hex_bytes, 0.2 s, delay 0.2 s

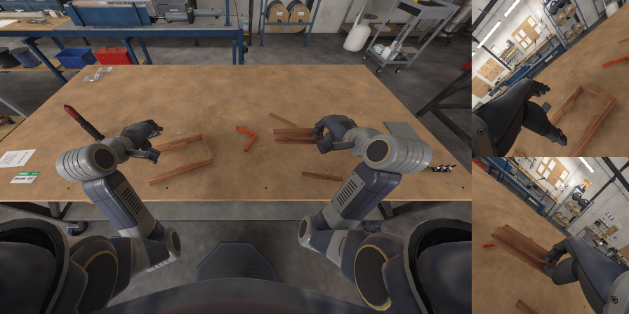R 269 386 344, 0 94 34, -1 -34 94, 1, tips 16 42 122, 23 58 125, 6 58 124, -10 43 56, -22 42 51. L -271 414 343, 0 94 34, 0 34 -94, 96, tips 15 12 123, 21 -106 124, 4 -106 125, -13 -107 122, -28 -104 102. Base. Head 0 55. Camera 668, 0 82 57, 100 0 0

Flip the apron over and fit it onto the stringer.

80C8017FD800800800FFF8008008008008008008008008008008008008008008007F4802802800800800000800800800800800800800800800800800800800800800858A27801800800
